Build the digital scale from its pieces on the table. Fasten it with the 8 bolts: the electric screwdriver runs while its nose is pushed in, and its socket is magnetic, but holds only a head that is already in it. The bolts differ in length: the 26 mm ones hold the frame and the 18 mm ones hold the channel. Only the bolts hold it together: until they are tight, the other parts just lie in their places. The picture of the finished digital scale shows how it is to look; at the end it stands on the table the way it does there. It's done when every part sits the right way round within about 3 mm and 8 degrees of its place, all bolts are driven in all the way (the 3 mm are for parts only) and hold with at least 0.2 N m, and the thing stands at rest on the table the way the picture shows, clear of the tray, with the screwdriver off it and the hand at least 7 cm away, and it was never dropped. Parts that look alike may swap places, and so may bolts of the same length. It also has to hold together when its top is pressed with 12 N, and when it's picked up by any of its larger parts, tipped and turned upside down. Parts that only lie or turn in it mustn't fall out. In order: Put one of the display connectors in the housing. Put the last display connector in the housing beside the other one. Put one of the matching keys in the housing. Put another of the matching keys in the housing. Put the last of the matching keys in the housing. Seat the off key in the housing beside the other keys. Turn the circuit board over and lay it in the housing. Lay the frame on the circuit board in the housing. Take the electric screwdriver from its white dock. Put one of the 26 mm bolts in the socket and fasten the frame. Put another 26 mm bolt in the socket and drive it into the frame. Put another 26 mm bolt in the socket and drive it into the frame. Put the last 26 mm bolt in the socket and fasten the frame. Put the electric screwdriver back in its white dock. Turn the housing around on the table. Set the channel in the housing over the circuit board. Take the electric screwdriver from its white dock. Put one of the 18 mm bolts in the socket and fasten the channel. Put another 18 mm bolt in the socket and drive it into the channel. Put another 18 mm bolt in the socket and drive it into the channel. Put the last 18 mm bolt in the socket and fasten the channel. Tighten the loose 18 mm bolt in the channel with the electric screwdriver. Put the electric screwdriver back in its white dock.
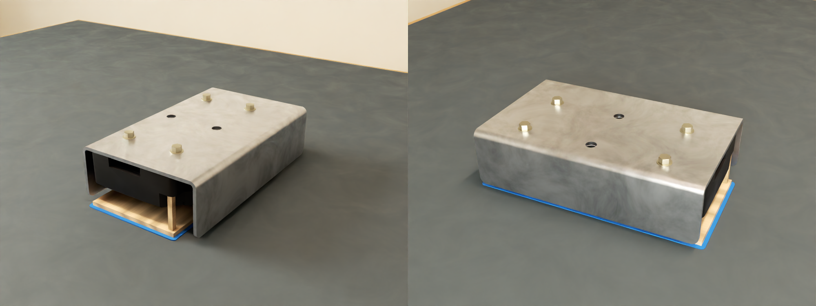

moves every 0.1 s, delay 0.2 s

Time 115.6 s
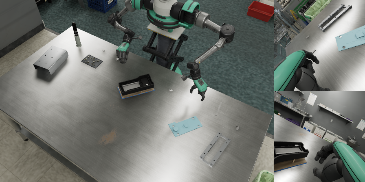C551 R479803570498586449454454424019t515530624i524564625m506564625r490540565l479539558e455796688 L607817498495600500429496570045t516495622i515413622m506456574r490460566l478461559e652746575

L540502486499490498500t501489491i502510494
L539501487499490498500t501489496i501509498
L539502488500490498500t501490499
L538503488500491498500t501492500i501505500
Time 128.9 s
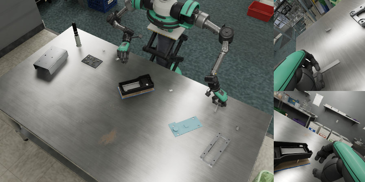C551 R482801569505588454463458417020t515529624i524564625m506564625r490540566l479539560e452793685 L635828492495600506412493548000t518463606i519443607m507455563r490457556l478458551e651749575

R510491496505488498500 L459489528514504511500
R511491496505488499500 L459489529514503511500
R511491496505489499500 L458489528514503511500
R511491496505489499500 L458490527514503511500t501495498
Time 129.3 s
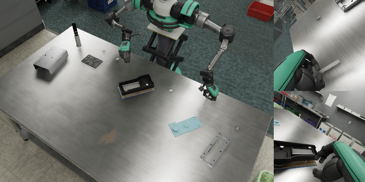C551 R487798567514592462478466409020t515529624i524564625m506564625r490540566l479539560e449788680 L618823505480595525417471548000t517463606i519443607m507455563r490457556l478458551e651748575

R511491497505488500500 L458492527514503511500
R512491497506488500500 L457493527514503511500
R512491496506489500500 L458492528514503511500t501494497e490497491
R511491496505489500500 L458490528514504512500
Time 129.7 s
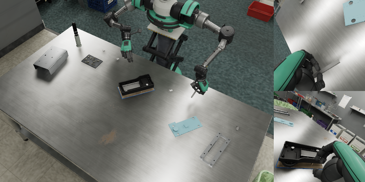C551 R493794566520594473494473404020t515529624i524564625m506564625r490540566l479539560e448784673 L599819517467584543426449543000t518464606i519443607m507455563r490457556l478458551e648748572

R511492497505489500500 L458489527514503512500
R512492497505489501500 L458491528514503511500
R513492496505488501500 L457491528514503511500
R513492496505488501500 L457492528514503511500
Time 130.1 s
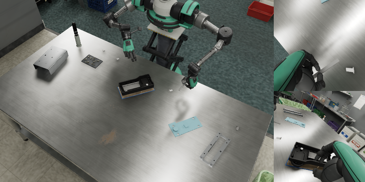C551 R498791565523596484510482402020t515529624i524564625m506564625r490540566l479539560e448781665 L580814530457567560438429535000t518464606i519443607m507455563r490457556l478458551e644748569

R512492496505489502500 L457492528514503511500
R512492496505489502500 L456492528514503511500e482502489
R513492496505489502500e505488480 L455492529514503511500
R513494496505489502500 L455493530513503511500
